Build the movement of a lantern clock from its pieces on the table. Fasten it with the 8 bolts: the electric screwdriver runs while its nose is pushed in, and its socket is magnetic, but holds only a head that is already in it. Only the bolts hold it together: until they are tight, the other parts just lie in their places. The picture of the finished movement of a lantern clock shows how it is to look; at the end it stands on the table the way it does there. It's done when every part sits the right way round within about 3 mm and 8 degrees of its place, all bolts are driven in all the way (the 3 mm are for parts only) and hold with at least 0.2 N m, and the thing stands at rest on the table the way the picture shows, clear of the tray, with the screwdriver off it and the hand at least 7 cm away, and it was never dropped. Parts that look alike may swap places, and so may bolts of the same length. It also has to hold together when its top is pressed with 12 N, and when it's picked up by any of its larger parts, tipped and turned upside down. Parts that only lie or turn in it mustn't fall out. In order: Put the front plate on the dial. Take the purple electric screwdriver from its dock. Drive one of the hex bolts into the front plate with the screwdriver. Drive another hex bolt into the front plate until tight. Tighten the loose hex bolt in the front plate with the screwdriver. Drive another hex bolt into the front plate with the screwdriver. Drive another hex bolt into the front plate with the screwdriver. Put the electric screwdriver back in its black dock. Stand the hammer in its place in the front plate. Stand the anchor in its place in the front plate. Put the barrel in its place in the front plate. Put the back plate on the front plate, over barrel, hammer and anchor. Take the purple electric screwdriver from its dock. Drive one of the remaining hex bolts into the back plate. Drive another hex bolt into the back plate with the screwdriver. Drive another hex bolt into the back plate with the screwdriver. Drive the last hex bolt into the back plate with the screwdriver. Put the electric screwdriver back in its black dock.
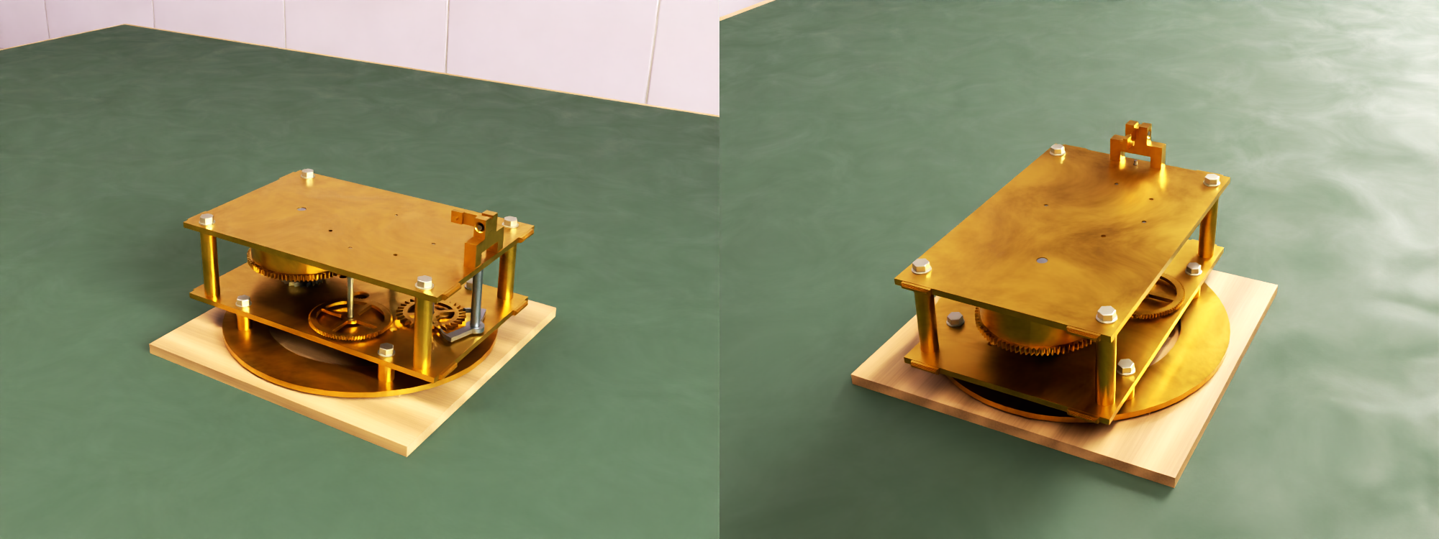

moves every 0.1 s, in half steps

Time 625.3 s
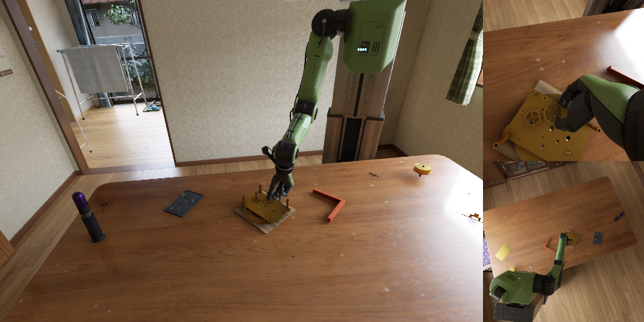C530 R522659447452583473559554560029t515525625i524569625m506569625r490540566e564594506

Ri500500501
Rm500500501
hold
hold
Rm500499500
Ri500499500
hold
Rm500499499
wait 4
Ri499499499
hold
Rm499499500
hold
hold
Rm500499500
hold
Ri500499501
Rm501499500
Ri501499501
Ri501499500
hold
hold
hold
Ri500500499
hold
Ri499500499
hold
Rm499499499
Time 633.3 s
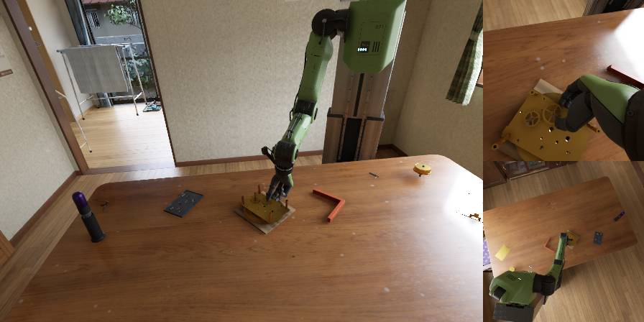C530 R521659447452583473559554560029t515525625i524569625m506569626r490540566e563594506

hold
hold
Rm500499500
hold
Rm499499500
hold
hold
hold
Ri500500501m500498500
hold
hold
Ri500499500
hold
Ri500499499
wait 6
Ri499499500
hold
Rm501499499
hold
hold
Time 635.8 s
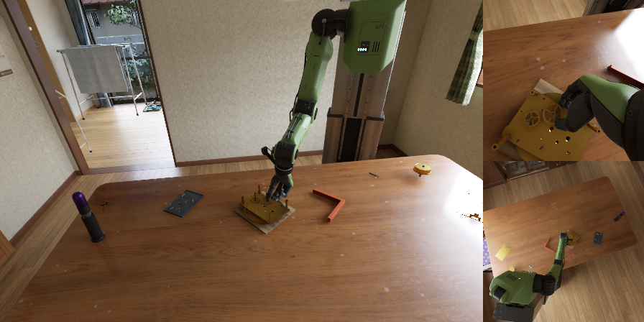C530 R521659447452583473559554560029t515525625i524569626m506569625r490540566e563594506

hold
Ri501499500m499499500
hold
Ri501499499
Ri500499499
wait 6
Ri499499501
Rm500498500
hold
Ri500499500
hold
hold
hold
Rm501500500
hold
Ri500500499m500501500
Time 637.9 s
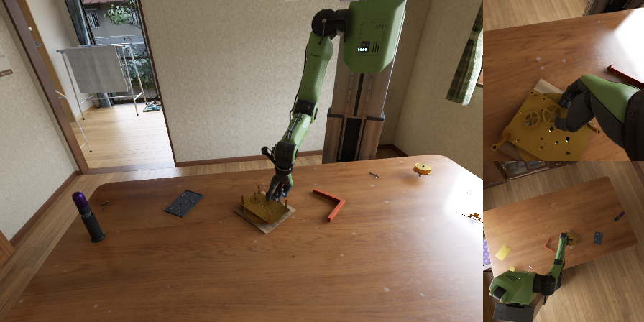C530 R521659447452583473559554560029t515525625i523569625m507569625r490540566e563594506

hold
hold
hold
hold
hold
hold
hold
hold
hold
hold
Rm500499500
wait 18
Rm499500500
hold
hold
hold
Rm501500500
hold
hold
hold
hold
hold
hold
hold
hold
hold
R500500502
R503500505m500499500
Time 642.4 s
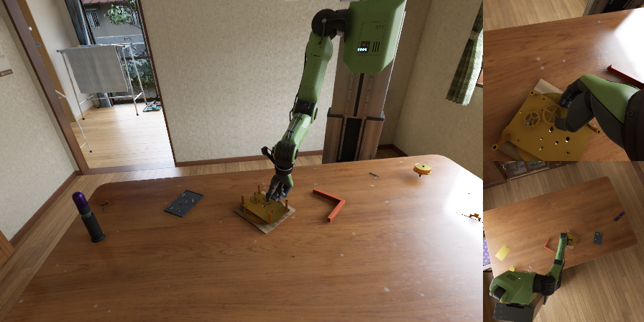C530 R521659447452583473559554560029t515525625i523569625m506569625r490540566e563594506

R506500509
R511494512
R516484513m500501500
R516474513m500501500
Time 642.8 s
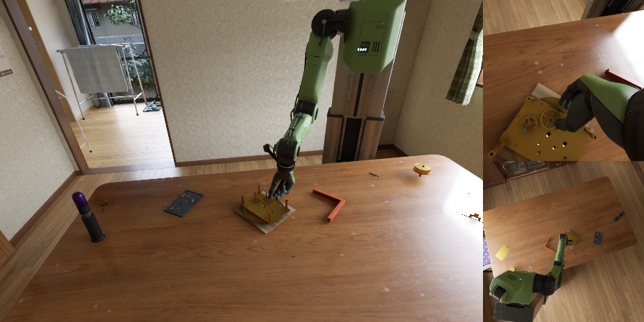C530 R524656449452583473559554560029t515525625i523569625m506569625r490540566e565595509

R513468509
R511458510
R508450506
R505458505
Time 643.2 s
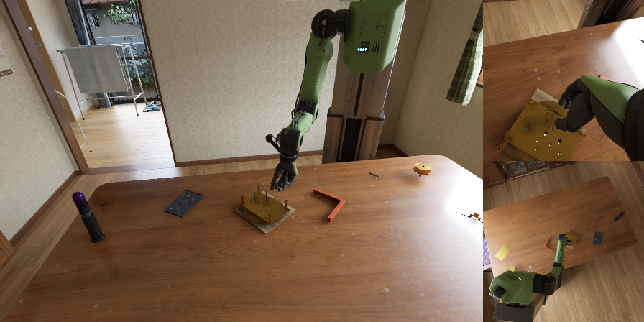C530 R526647451452583473559554560029t515525625i523569625m506569625r490540566e566597512

R503474503
R500488502
hold
hold
hold
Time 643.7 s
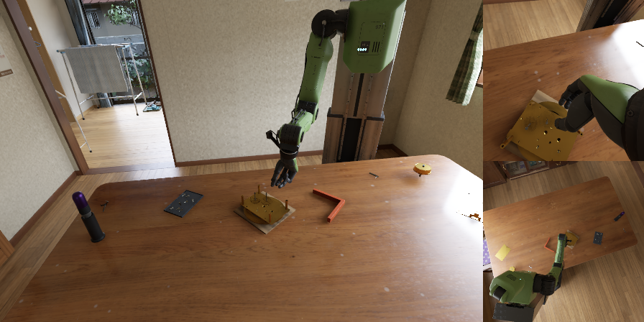C530 R526645451452583473559554560029t515525625i523569625m506569625r490540566e566597512

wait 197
Ri500500501
Rt500497500i500504501m500501500
Rt500487502i500515503m500509502r500499509
Rt500474501i499527501m499522502r498507535
Rt501468498i498529498m498531500r497533553
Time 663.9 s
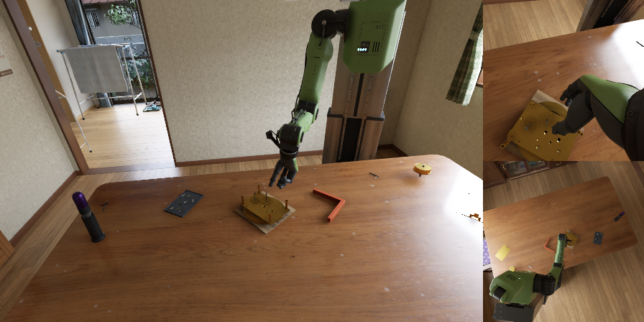C530 R526645451452583473559554560064t514508626i523589628m506584628r490540589e566597512

Rt501475497i498521497m498525499r495559545
Ri498512497m498517498r498559521
Rr501533503
Rr502516498
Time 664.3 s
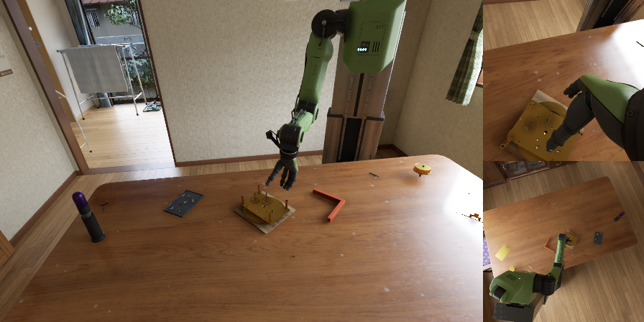C530 R526645451452583473559554560096t515488623i521604625m504605626r487601623e566597512

Rt500499500r501507499
hold
hold
hold
B499500500
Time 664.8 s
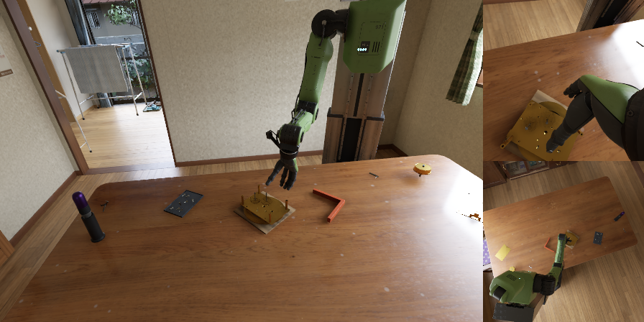C530 R526645451452583473559554560096t515488623i521604625m504606626r488607622e566597512

B492500500
B480500500
B466500500
B455500500
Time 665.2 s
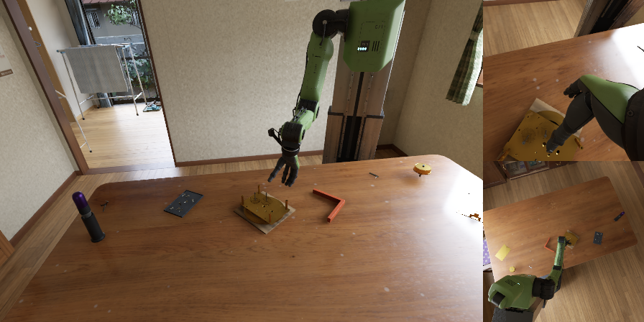C530 R530645460452583473559553560096t515488623i521604625m504606626r488607622e569597519

B446500500
B439500500
B435500500
B435500500
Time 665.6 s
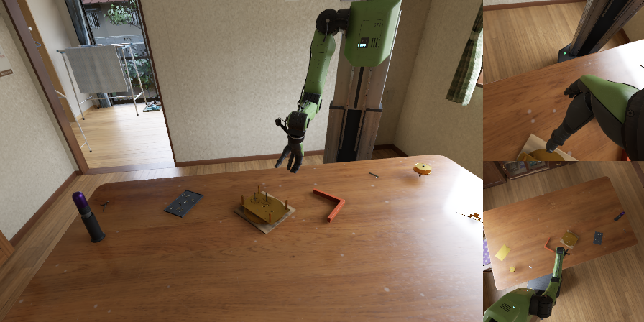C530 R539645484452583473559554560096t515488623i521604625m504606626r488607622e578597541

B439500500
B445500500
B454500500
B465500500
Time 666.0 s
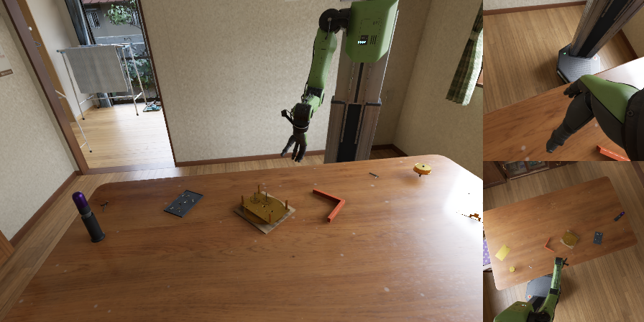C530 R548645505452583473559554560096t515488623i521604625m504606626r488607622e587597563

B478500500
hold
R497502497 B499500496
R494502501502502501500 B501500489
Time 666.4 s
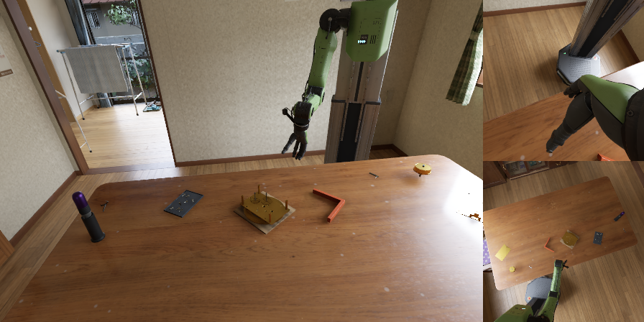C530 R548645509451583473559554560096t515488623i521604625m504606626r488607622e589597569

R489502513503504503500 B500500480
R488500524501506504500 B500500472
R488498526501508506500 B500500464
R488500524501508504500 B500500457
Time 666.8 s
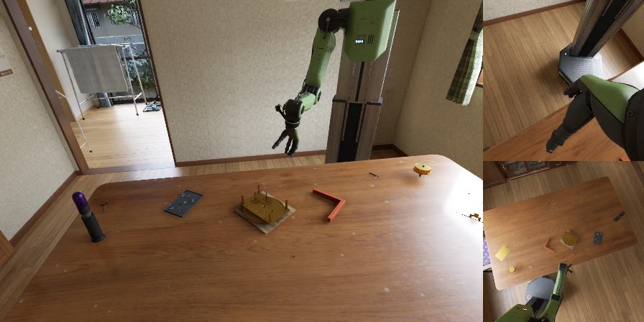C530 R539645523446582481565555552096t515488623i521604625m504606626r488607622e586597576

R489502521503506503500 B500500450
R489502521503506503500 B500500444
R491500523503506503500 B500500439
R493500522503506503500 B500500433
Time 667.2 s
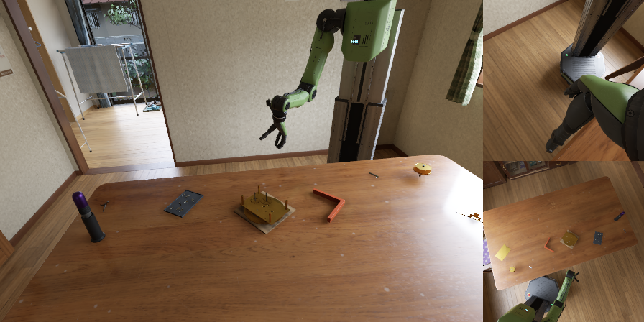C530 R528645548441581495573556539096t515488623i521604625m504606626r488607622e584597590

R495500520503504503500 B500500428
R496502517503504503500 B500500424
R498502517503504503500 B500500421
R500500515 B500500417
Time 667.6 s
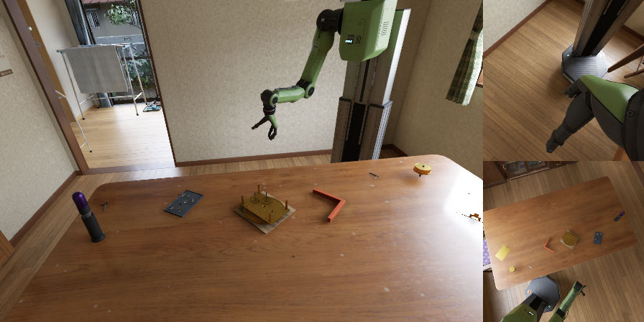C530 R521645581441580512580556520096t515488623i521604625m504606626r488607622e586598608

R501500512502504501500 B500500415
R501500510 B500500414
B500500413
R501500504500500502500 B500500413
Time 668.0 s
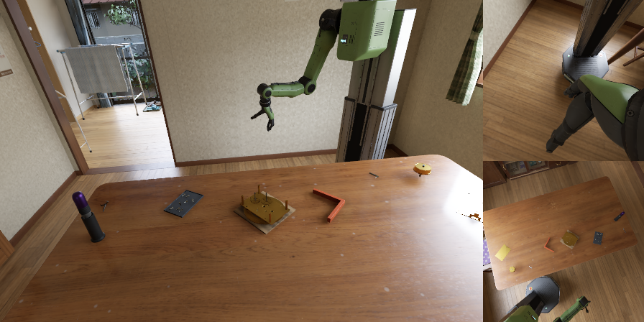C530 R523646616446579528582557499096t515488623i521604625m504606626r488607622e592598626

B500500414
B500500415
R499498496500500500500 B500500418
R498498492 B500500421
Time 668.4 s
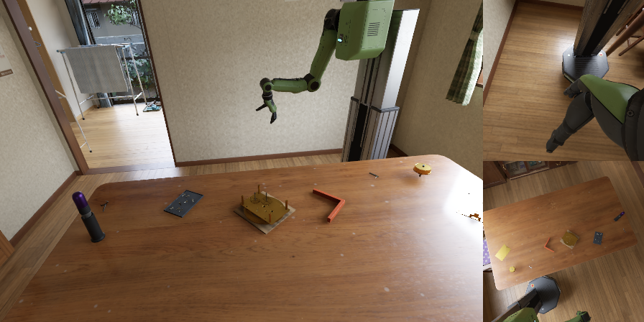C530 R533645647454579540579557479096t515488623i521604625m504606626r488607622e603598640

R496498491498498499500 B500500425
R494500491498496499500 B500500429
R493500489498496500500 B500500435
R490498486496496501500 B500500441
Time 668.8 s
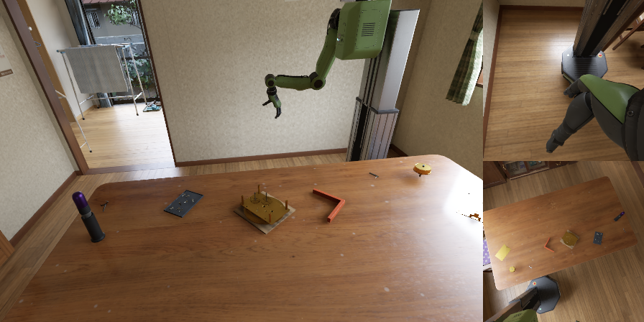C530 R545645668462580546574556464096t515488623i521604625m504606626r488607622e613598648

R488498485496496501500 B500500446
R486498485496496499500 B500500453
R486498485496494499500 B500500460
R485498483496494501500 B500500467
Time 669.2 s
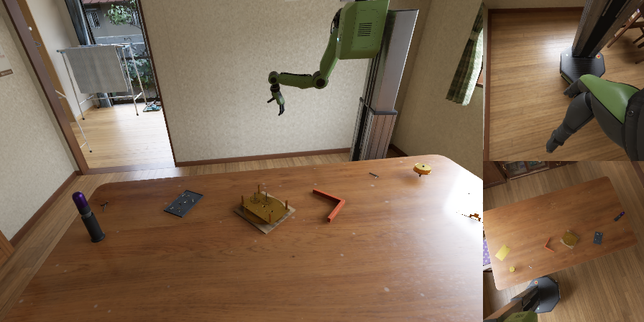C530 R552645678466581547571555456096t515488623i521604625m504606626r488607622e618597652

R483500482496494501500 B500500475
R481498482496494501500 B500500483
R480498480496492501500 B500500491
R480500480494492501500 B501500499
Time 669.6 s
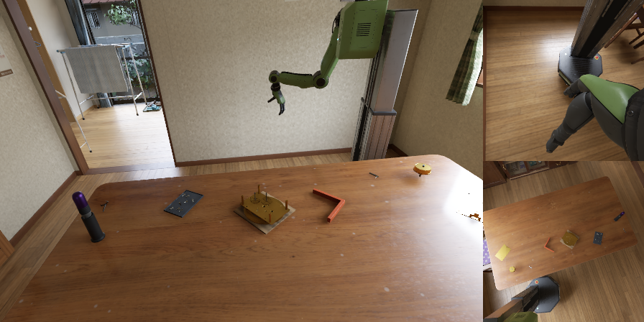C530 R552645679465583544570554454096t515488623i521604625m504606626r488607622e619597651

R480500480494492501500 B505500507
R478498479494494501500 B510500516
R478500479494494501500 B516500524
R478502477494492501500 B522501532
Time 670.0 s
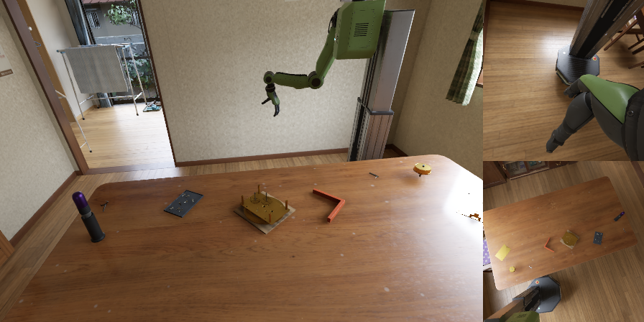C530 R539645670460584537574553459096t515488623i521604625m504606626r488607622e610596648

R479502476494492501500 B528501540
R480500478496492501500 B533501547
R482500480496494501500 B537502553
R484500479496494499500 B541502560
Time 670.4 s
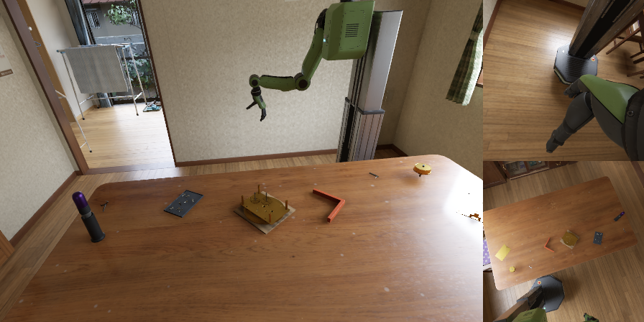C530 R512645649453585526580553472096t515488623i521604625m504606626r488607622e588596641

R486500479496494499500 B545503565
R489500480496494501500 B549503569
R491500482496496501500 B553504574
R494500483498496499500 B556504578
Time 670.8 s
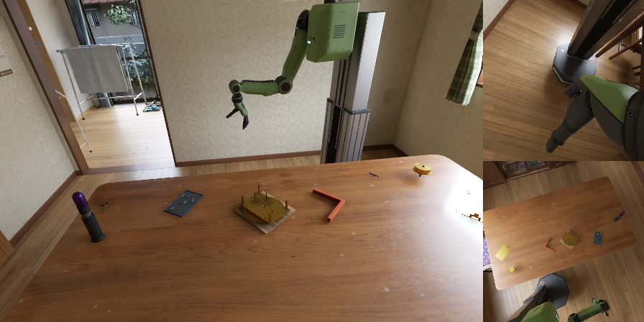C530 R481645616449585511585552492096t515488623i521604625m504606626r488607622e558595626

R494500483498496499500 B557504581
R498500486 B558505583
R501500489498498500500 B559505585
R500500492 B560505584
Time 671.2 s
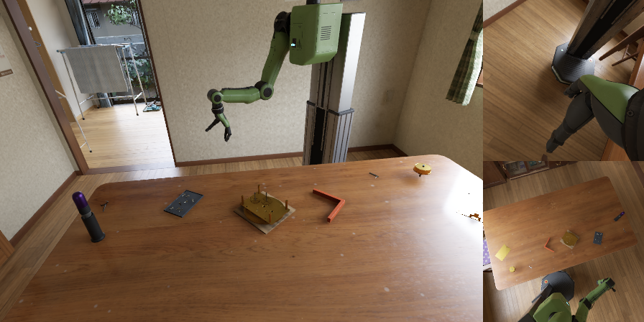C530 R455645572448585496584552514096t515488623i521604625m504606626r488607622e527595601

R501500496 B561505585
R499500496 B560505585
B559505583
R502498501 B557505580
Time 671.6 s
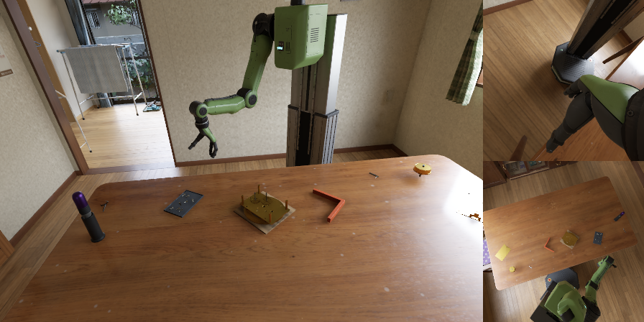C530 R441645524451586483579552534096t515488623i521604625m504606626r488607622e504595570

R501498506 B554504577
R501498510502502501500 B551504572
R500498515502504501500 B549504568
R497498513 B545503563
